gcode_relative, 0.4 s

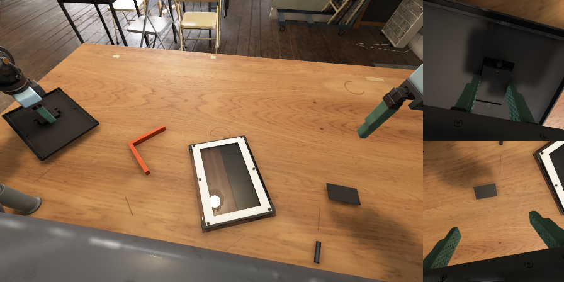R 448 -290 243, -1 0 -100, 0 100 0, 110. L 538 630 53, 6 10 -99, 49 86 11, 41. Base. Head 9 54. Camera 202 12 493, 58 9 -81, 16 -99 0

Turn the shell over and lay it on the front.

T2 G91 G1 X-1.4 Y2.2 Z70.7 A0.0 B0.0 C0.0 S31.3
